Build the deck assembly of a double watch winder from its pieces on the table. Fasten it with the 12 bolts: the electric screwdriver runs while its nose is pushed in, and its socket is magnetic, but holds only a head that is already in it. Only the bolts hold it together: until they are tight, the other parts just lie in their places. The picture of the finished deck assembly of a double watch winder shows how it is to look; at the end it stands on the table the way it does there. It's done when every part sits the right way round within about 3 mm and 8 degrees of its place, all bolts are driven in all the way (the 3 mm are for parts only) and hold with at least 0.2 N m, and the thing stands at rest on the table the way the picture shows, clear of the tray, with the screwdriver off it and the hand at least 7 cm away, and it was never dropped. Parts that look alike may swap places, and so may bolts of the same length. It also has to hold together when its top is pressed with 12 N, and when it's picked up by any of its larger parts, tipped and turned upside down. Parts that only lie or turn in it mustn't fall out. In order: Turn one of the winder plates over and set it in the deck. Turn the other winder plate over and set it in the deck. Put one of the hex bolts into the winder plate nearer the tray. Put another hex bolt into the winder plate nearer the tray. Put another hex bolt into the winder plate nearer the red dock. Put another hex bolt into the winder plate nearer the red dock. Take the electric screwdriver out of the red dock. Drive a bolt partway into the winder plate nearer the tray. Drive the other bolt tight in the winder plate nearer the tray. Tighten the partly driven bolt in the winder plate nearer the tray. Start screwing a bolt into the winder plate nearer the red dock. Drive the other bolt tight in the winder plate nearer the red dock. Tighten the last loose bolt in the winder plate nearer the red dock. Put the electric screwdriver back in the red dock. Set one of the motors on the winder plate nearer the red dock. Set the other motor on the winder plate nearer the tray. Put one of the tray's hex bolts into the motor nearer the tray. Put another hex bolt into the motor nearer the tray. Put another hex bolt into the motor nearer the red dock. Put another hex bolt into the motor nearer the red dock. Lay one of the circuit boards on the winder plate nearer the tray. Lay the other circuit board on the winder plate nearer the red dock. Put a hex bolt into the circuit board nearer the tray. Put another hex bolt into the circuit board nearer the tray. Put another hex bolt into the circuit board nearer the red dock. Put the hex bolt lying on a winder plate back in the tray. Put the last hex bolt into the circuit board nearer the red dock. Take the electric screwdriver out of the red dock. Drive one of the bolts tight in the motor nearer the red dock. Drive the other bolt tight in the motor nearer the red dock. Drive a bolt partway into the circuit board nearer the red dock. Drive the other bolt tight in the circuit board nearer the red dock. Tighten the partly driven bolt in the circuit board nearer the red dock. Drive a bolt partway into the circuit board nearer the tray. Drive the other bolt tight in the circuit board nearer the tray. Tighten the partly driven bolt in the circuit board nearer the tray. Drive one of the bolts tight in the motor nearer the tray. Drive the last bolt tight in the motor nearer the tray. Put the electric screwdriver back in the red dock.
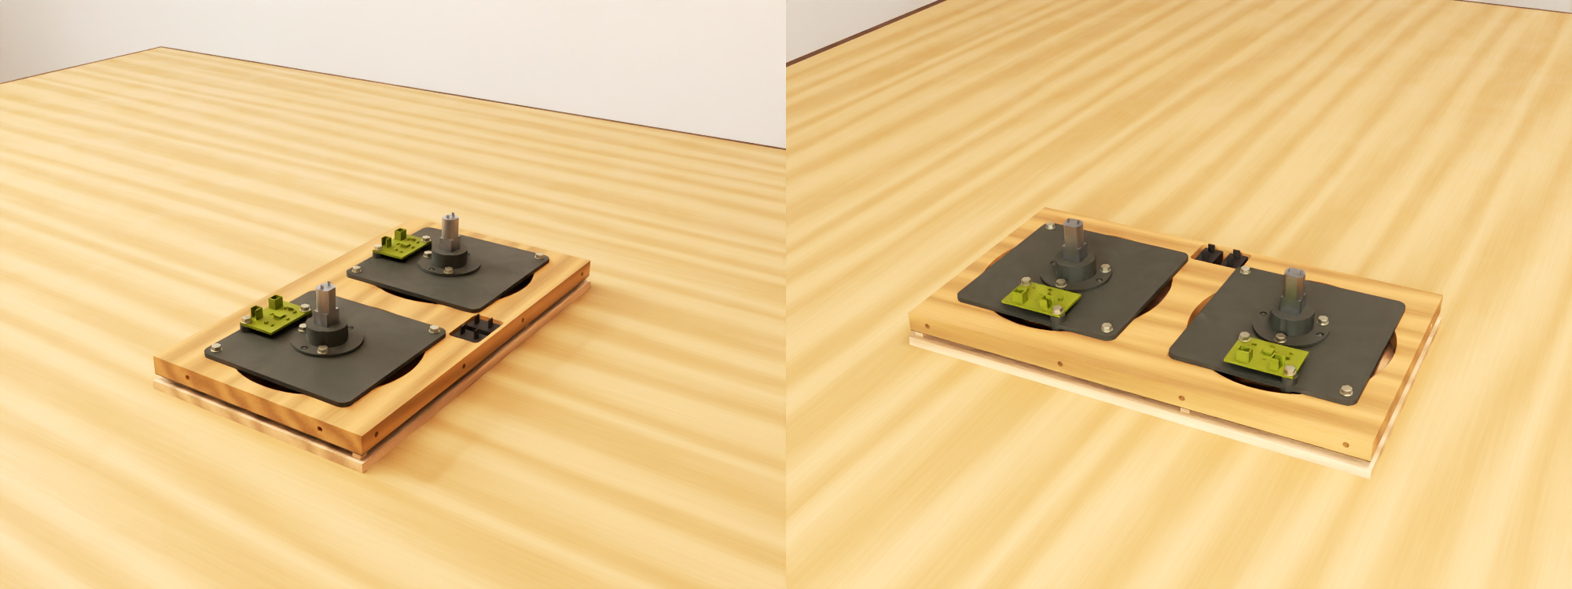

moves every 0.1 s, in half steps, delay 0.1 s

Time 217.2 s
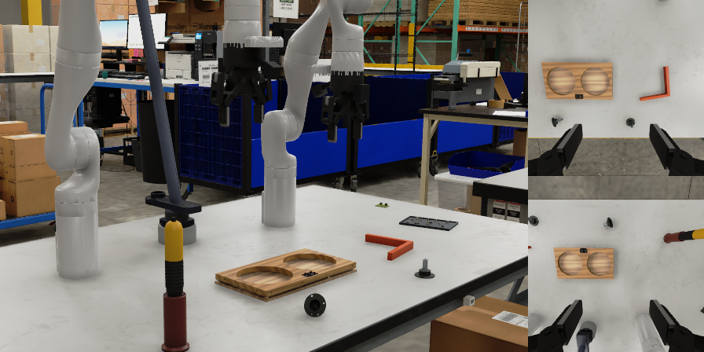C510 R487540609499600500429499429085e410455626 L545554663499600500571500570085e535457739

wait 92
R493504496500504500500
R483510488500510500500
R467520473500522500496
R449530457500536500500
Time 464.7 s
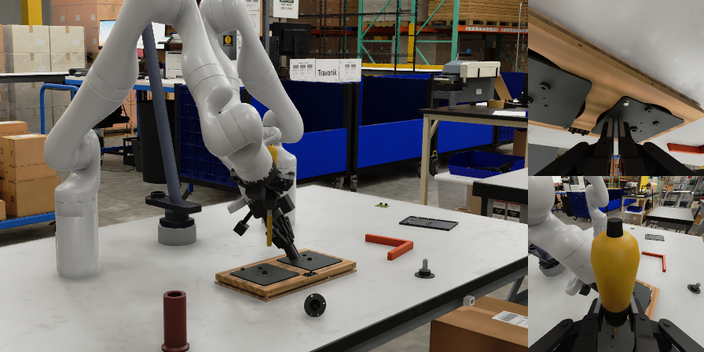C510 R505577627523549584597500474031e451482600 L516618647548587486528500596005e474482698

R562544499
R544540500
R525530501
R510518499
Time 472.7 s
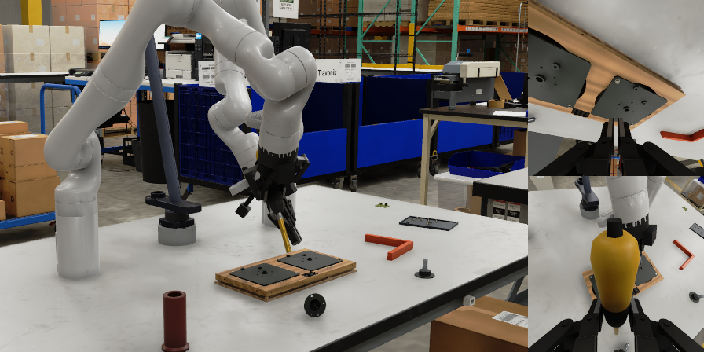C510 R499574603490582557590483541031e453480606 L520606650546588487528500596005e482472706

R446490419469428499500 L587478531504498510500
R449488422472426502500 L592478532502500511500
R450488423476428506500 L592480534502500511500
R450486426477428510500 L594478533502500511500
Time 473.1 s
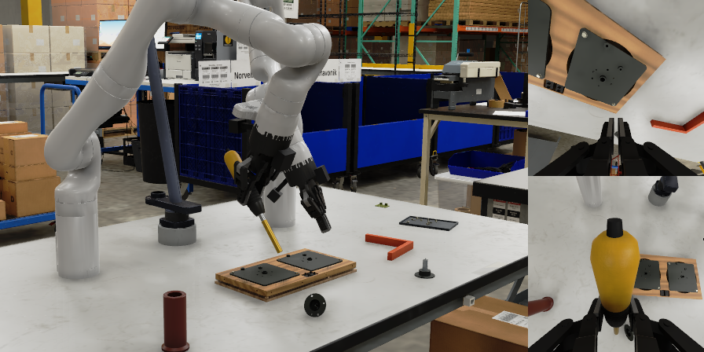C510 R488572586467590528557495582031e454478610 L539602657539591489528500596005e500465712

R450486426480428516500 L594478533504500510500e575478531
R453484426482428519500 L594478533504500510500
R455486425485432525500 L588478533502500511500
R454484428488434528500 L585476533502500511500
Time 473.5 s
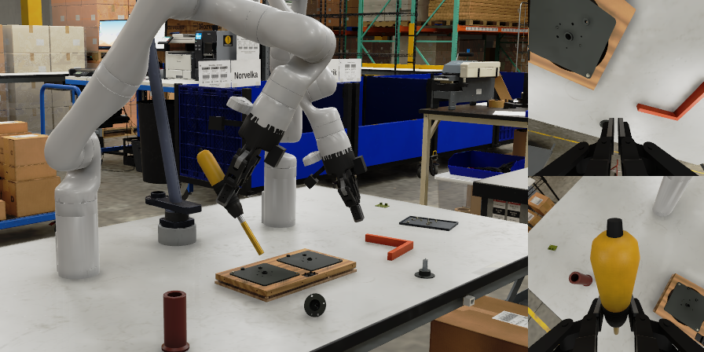C510 R478569570450586495508511599031e454476615 L559597664531594491528500596005e516461719

R454486430489436532500e505494528 L584478534504500510500
R454486430490438536500 L585478533503500509500
R454486430491440541500 L587478531502498511500
R453486426493440545500 L588476530502498511500
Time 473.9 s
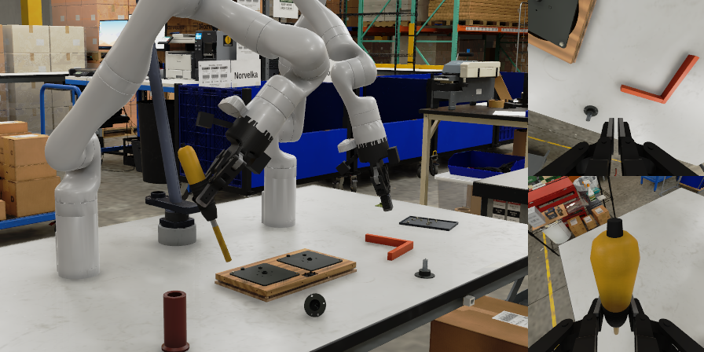C510 R468566556439570464461512591031e454475619 L577592671524597493528500596005e529460725

R456492432493446545500 L576482525503500509500
R462506442494456541500 L553490519503500506500
R476528460496470528500 L529496511501500504500
R487550477498484515500 L513498505
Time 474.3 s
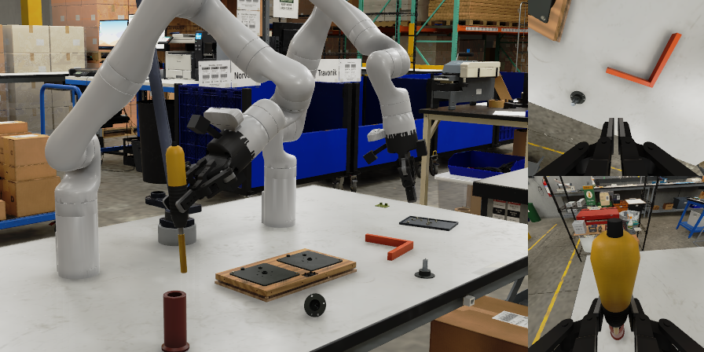C510 R460568543437551442433500574031e457477621 L589589675519598494528500596005e537461728

R495564491
R496568498 Le490500495
R499566501
R501564501
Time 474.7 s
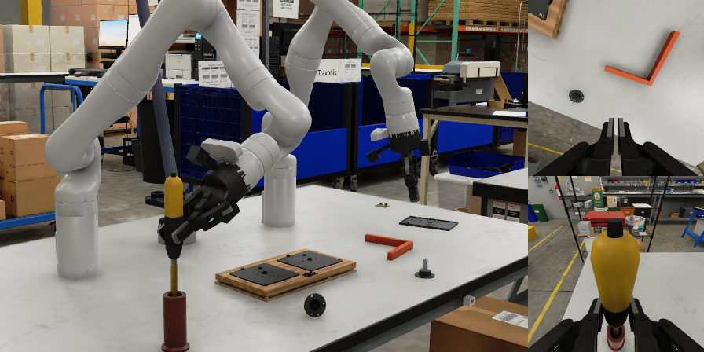C510 R459582542437549440431499572031e464483618 L589589675519598494528500596005e536461728

R503558500
R503548500
R501536499
R500530500
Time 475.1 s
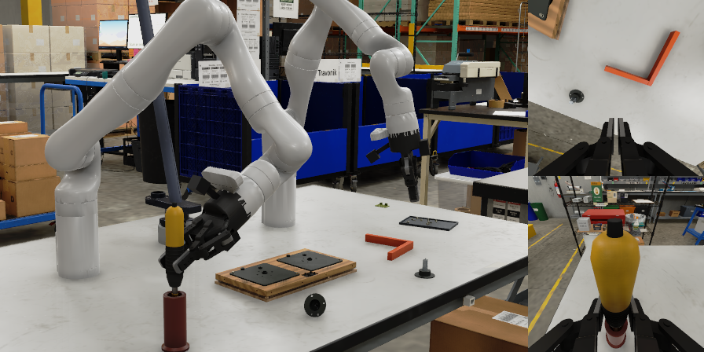C510 R460593542437549440431499572031e469490616 L589589675519598494528500596005e536461728

R500524500
R500516500
R500510500
R500508500
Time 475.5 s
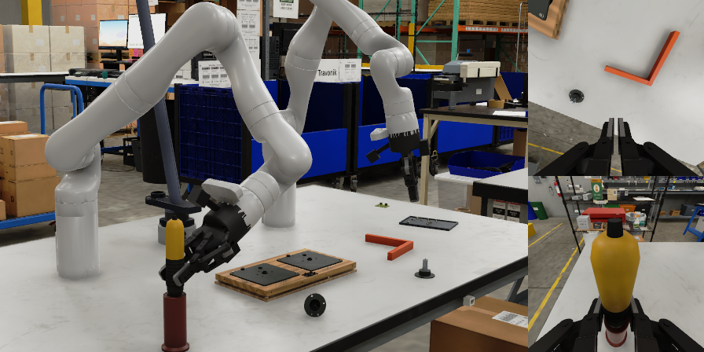C510 R459597542437549440431499572031e471492615 L589589675519598494528500596005e536461728

hold
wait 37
R501504499500498500524
hold
hold
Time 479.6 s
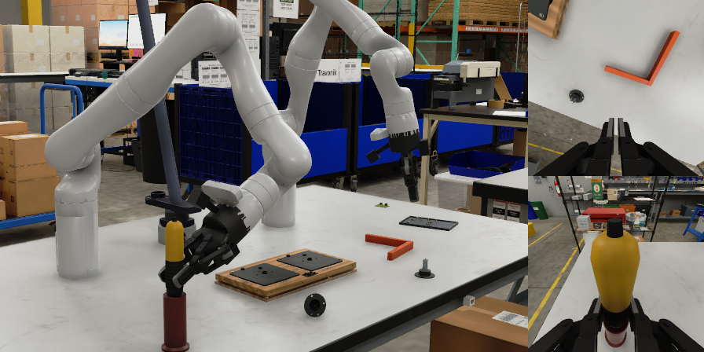C510 R460597542437549440430498572041e471493615 L589589675519598494528500596005e536461728

hold
L500500500500498500500
R501498504 L500504492499488501500
R505494506 L501510480496474504505
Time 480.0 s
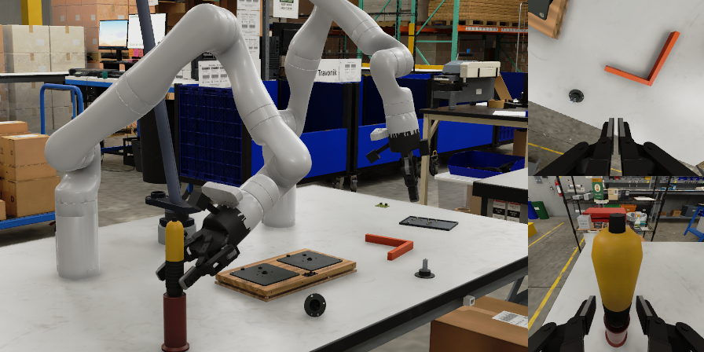C510 R460597542437549440430498572055e471493615 L589589675519598494524501597005e536461727

R512488513 L500518465494454508500e496520446
R518484519 L502524452492436512508e483532417
R526480525 L502528443492428512500e475542403
R533474529 L505526444492426512500e474548401
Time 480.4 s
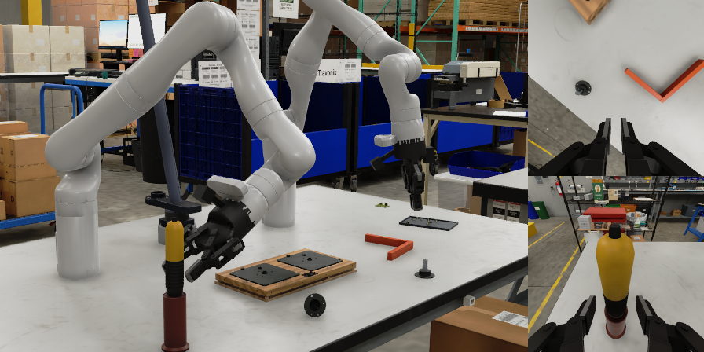C510 R464593547437549440430499571055e471491618 L590595664512599497474506596013e533467711

R537472534 L503526442494426511503e471556401
R534474534 L502526443495426510500e470566403
R531476531 L501528445497426511500e470576403
R523480522 L503530445497428511500e472586403
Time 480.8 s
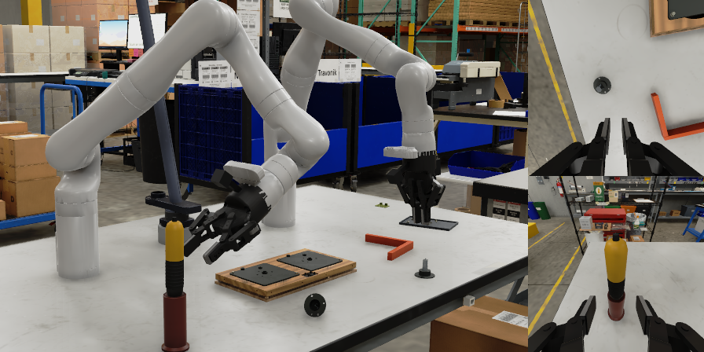C510 R471588553438550440430499571055e471490623 L590600653506600499431505572016e527481690

R514488515 L503530445498430510500e476594407
R507496507 L502532458500446508500e490578433
L501532475500466506500
L503528492500482503500
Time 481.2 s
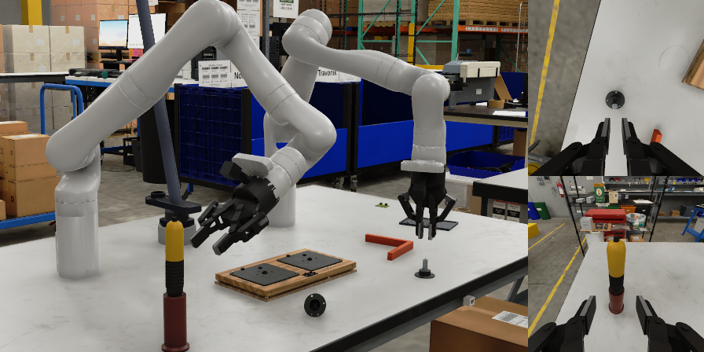C510 R473587555437549440430499571055e472490624 L590606644501600500408500539016e524497676

R499500499 L503518497
L501508501
hold
hold
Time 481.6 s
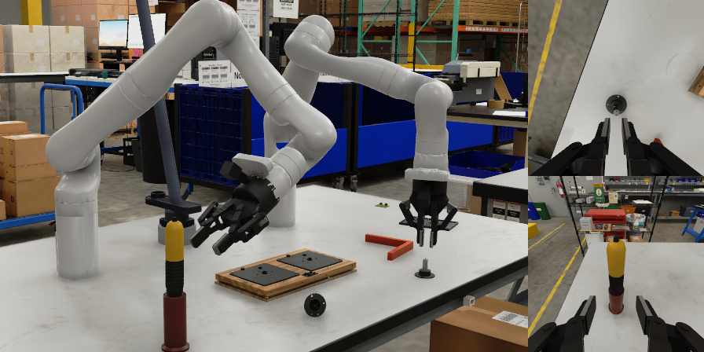C510 R473587555437549440430498572055e472490624 L590608644500600500407500537016e525498675

hold
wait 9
L500502500
L500508500
L500516500500502500500
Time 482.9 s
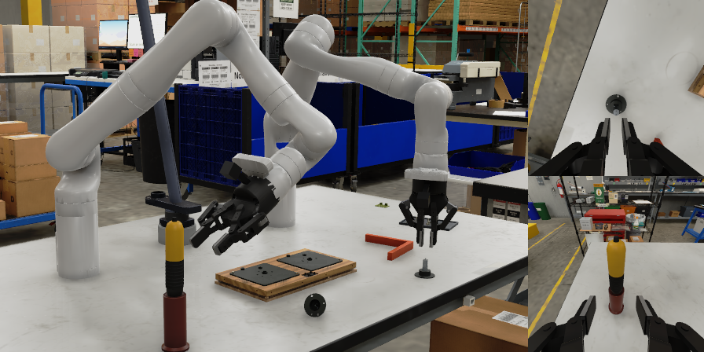C510 R473587555437549440430498572055e472490624 L590608644500600499407500537016e525498675

L499524501
L499528501
L499532501
L500530500e500518489
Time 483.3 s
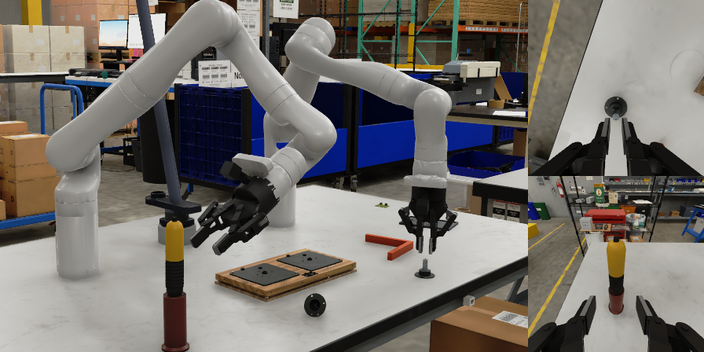C510 R473587555437549440430498572055e472490624 L590615644500600500407500538016e526501674

L501528501
L500524500
L499522499
L500518500
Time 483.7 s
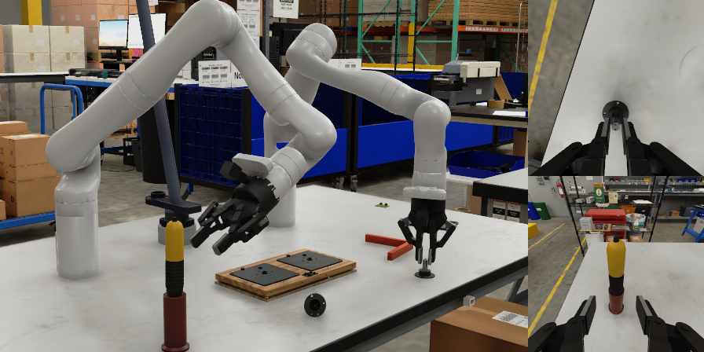C510 R473587555437549440430498572055e472490624 L590620644500600500407500538016e526504672

L501514501
L500510500
L499506499
L500504500
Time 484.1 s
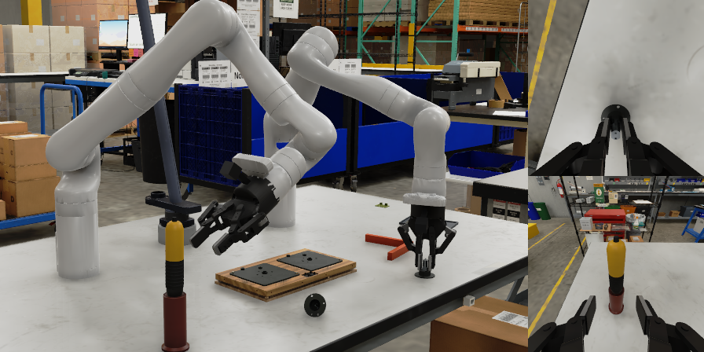C510 R473587555437549440430498572055e472490624 L590622644500600499407500537016e526505671

hold
L500504500500500500492
L500504500500500500492
L500504500500500500492
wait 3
L500504500500500500495
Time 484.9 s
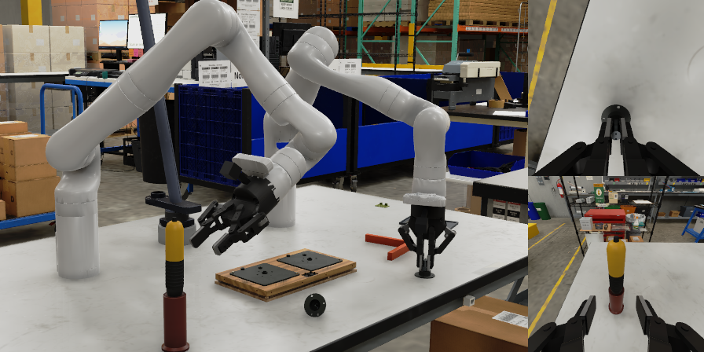C510 R473587555437549440430498572055e472490624 L590622644500600499407500537010e527505671

L500504500500500500495
L500504500500500500495
hold
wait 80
R504502502496506493500 L500500500
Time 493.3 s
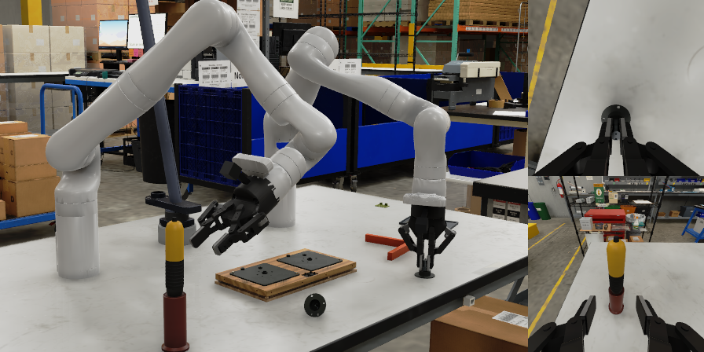C510 R473587555437549440430498572055e472490624 L590622644500600499407500537009e527505671

R508504503493512484500 L500496500
R518508508488522467500e497492514 L500482500
R526512511482532451504e500488541 L500464497
R536514515478538444500e500490547 L490452495500492500500
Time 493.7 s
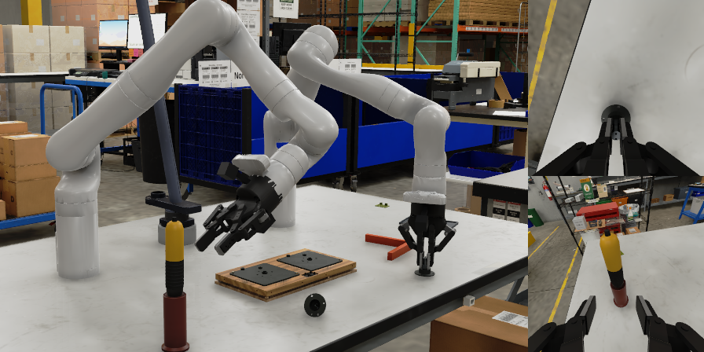C510 R476588556440558445445520581058e472489628 L590618644500600499407501537009e526503672

R538514517478544444500e499490534 L473454495500478500500
R538510517479546445497e498490530 L458458493500464500500e446490501
R535510517485544451500 L444468489503452500500e423514484
R533510515487542454500 L435478489503444500500e408536474
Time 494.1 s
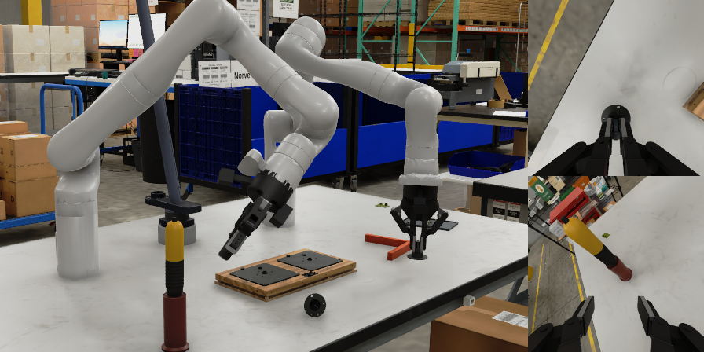C510 R484591560449572453487547587056e472487634 L582610642500600499401500513009e515501672

R526508511487540460500 L434484488500446500500e408544474
R524510511491536467500 L441488489500450500500e426534485
R522508509494532470500 L445492488501454501500
R521506508493532471500 L447492490501454501500
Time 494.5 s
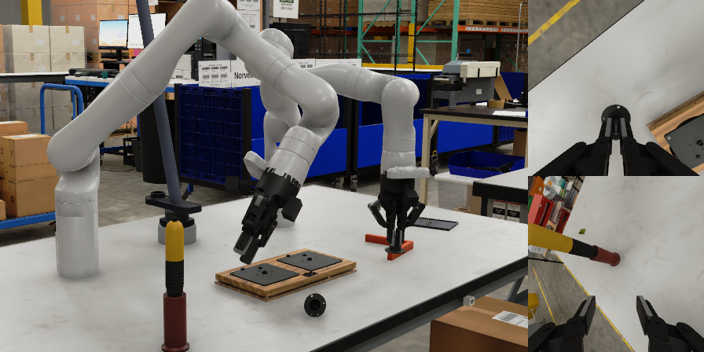C510 R490593562457581460524553581056e470486634 L568606640500600500403500475009e499507669

R519508509494534473500 L448492491500454500500e449510504
R521508511495534474500 L448492491500456500500
R521506508495536474500 L446494492500456500500
R522508509497536476504 L446492492500456500500
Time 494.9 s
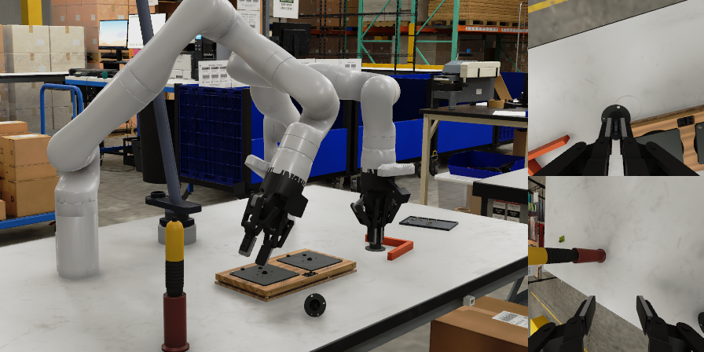C510 R494594564464587467555549568056e469485633 L557605638500600500417500444009e488508671

R522508509497536476500 L448492491500456500500e448524502
R521508508498536474500 L449494490503456500500
R521508508499538476500 L448498491501456501500
R521508508501538477500 L451496491500458500500e459514508
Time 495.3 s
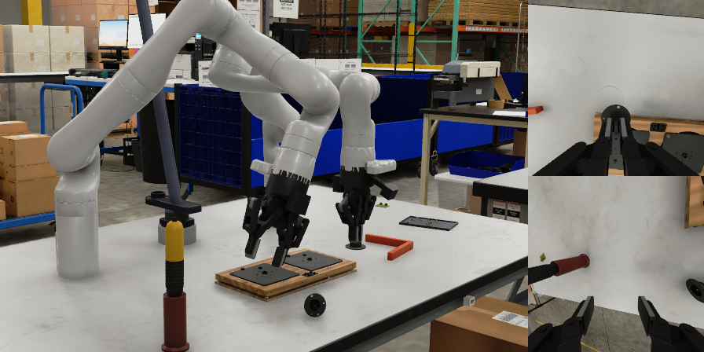C510 R499596566472592474579538548060e469484632 L546603635501600500440500420009e478512672

R522510509499538479497 L449498493500458500500
R521508508501540480500 L448496491500458500500
R521508511502540479500 L449496493500458500500
R519508509502540479500 L451496491501458501500e463518510
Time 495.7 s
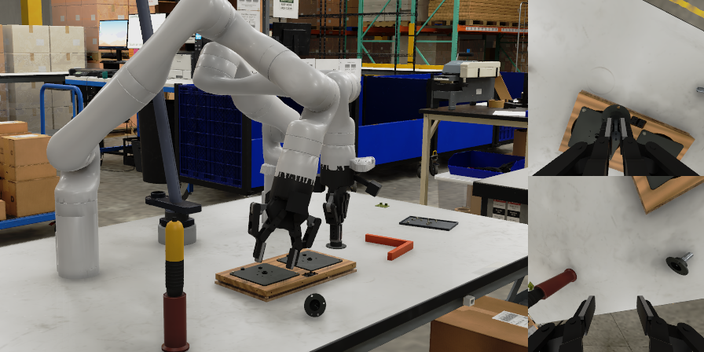C510 R503598568480596481594524522057e468485631 L535602634501600500469500405009e468515675

R522508509504540480500 L452498490501460501500
R522508509505542485500e506508495 L452498490500460500500
R521510511505540485500 L452500490500460500500
R521508511506538483500 L452500490500460500500
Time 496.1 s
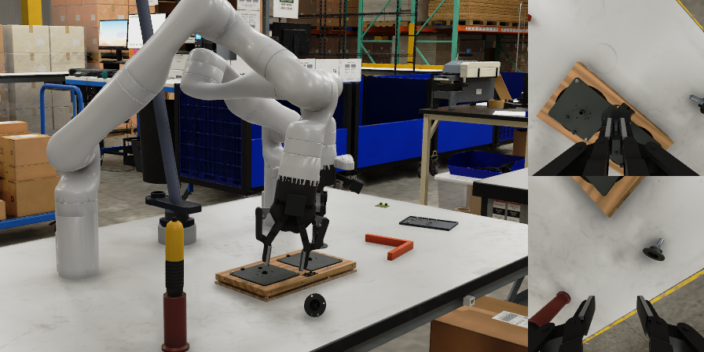C510 R508600570488599488599511492057e469485630 L525602632500600500499500400009e461518677

R520506506506538486500 L452500490500460500500
R518506505508538488500 L452500490500460500500e471518510
R518508508508536488500 L452498490500460500500
R515506505506534489500 L455498490501460501500
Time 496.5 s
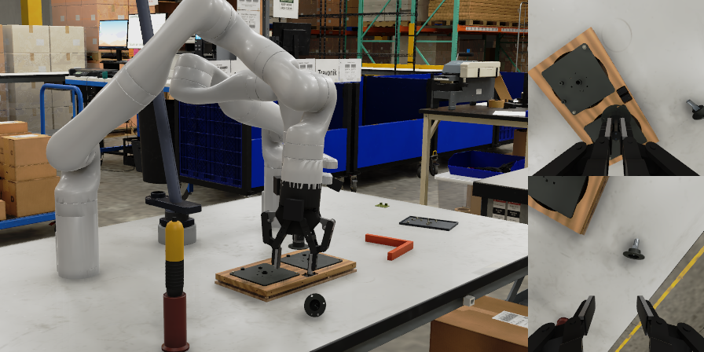C510 R512602572495600496594503465057e469486627 L514602630501600501529501404009e454521680

R514504506506526492500 L454502488501460501500
R510502505504518493500 L454508491500460500500e474522510
R508500503503514494500 L452506490500462500500
R506500503502510496500 L459514489500464500500
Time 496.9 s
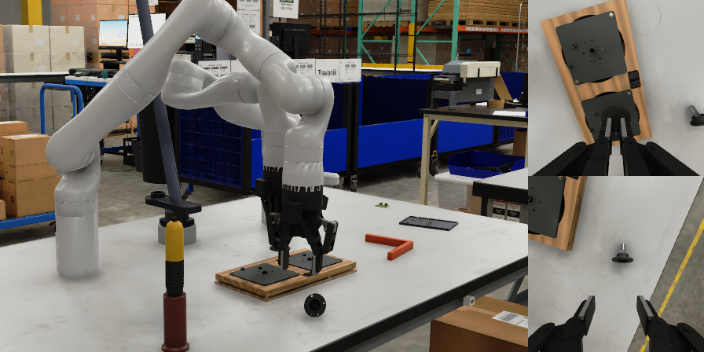C510 R514602573500600499587500451057e469486627 L504603627500600501556501417009e449525683

L466530493500468500500
L476544498500478500500e482536501
L490542498
L499534499
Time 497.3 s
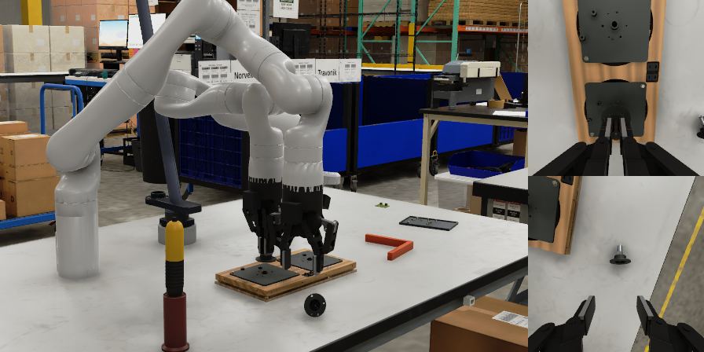C510 R515602573501600499586499449057e469486627 L499610626500600501569501428009e445531683

L500520500
L500508500
L500502500
hold
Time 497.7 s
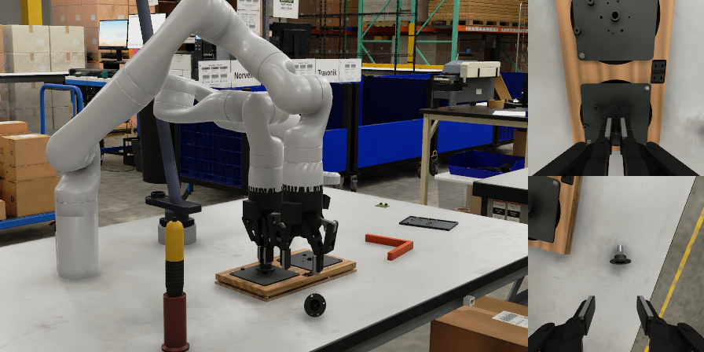C510 R515602573501600499586499449057e469486627 L499613626500600501569501427009e445533683

hold
hold
hold
L500500500500498500500
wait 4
L499502499
L499506499
